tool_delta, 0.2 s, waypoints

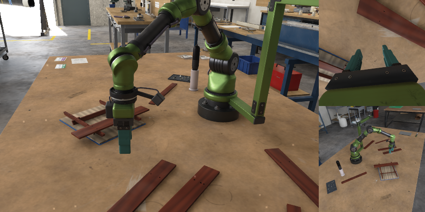R -83 375 618, 0 100 1, 5 1 -100, 60. Camera 459, 1 40 92, 100 -2 0

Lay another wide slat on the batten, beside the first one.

R511539503499501460504
